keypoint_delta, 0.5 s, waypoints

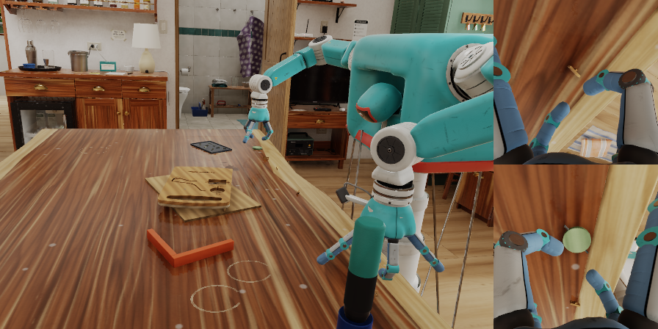R 60 366 1493, 0 100 0, 84 0 -54, 39, tips 0 -26 111, 94 0 111, 0 26 111, -93 0 111. L 238 353 568, 0 100 0, 4 0 100, 25, tips 0 20 111, 97 0 108, 0 -19 111, -96 0 108. Base. Camera 1166, 1 30 95, 100 -5 0

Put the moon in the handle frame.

R501537505502500510499500490t500500500i503500497m500500500r496500496 L500500500t500500500i500500500m500500500r501500500 B500500500
